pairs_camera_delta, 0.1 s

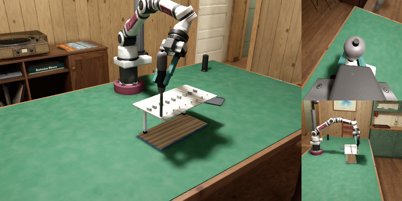R 33 -66 876, -36 92 -16, -82 -23 52, 29. Camera 570, 0 -91 -41

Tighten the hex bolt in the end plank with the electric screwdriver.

position x=+0 y=-6 z=-3 rotation rx=+0.2 ry=+0.0 rz=+0.2 grip=-29
